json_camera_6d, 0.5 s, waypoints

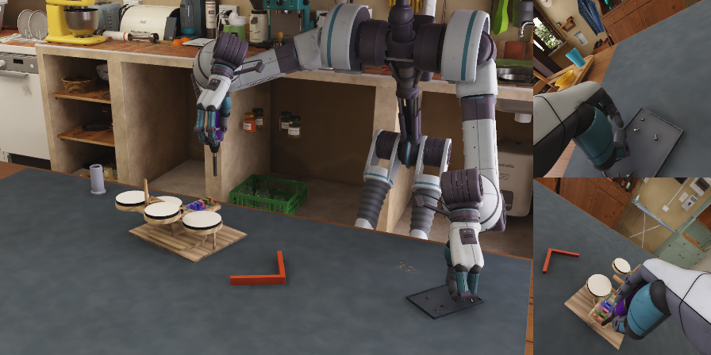R -143 -113 1734, 0 93 38, -50 33 -80, 25, tips 21 35 153, 34 79 154, 9 81 154. L 424 269 1394, -4 94 34, -4 -34 94, 0, tips 24 -45 133, 27 -72 135, 8 -54 93. Base. Camera 1547, 0 -93 -37
{"right": {"position": [-0.143, -0.113, 1.734], "rotation": [0.863, 0.195, -0.466, -0.505, 0.326, -0.799], "gripper": 0.025, "thumb": [0.021, 0.035, 0.153], "index": [0.034, 0.079, 0.154], "middle": [0.009, 0.081, 0.154]}, "left": {"position": [0.424, 0.269, 1.394], "rotation": [-0.999, -0.020, -0.050, -0.040, -0.341, 0.939], "gripper": 0.000, "thumb": [0.024, -0.045, 0.133], "index": [0.027, -0.072, 0.135], "middle": [0.008, -0.054, 0.093]}, "base": [0.000, 0.000, 0.000]}

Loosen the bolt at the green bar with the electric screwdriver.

{"right": {"position": [-0.151, -0.069, 1.693], "rotation": [0.555, 0.314, -0.770, -0.832, 0.201, -0.517], "gripper": 0.010, "thumb": [0.022, 0.056, 0.147], "index": [0.032, 0.069, 0.151], "middle": [0.008, 0.069, 0.149]}, "left": {"position": [0.424, 0.268, 1.393], "rotation": [-0.998, -0.022, -0.051, -0.040, -0.340, 0.940], "gripper": 0.000, "thumb": [0.024, -0.045, 0.133], "index": [0.027, -0.071, 0.135], "middle": [0.009, -0.055, 0.093]}, "base": [0.000, 0.000, 0.000]}
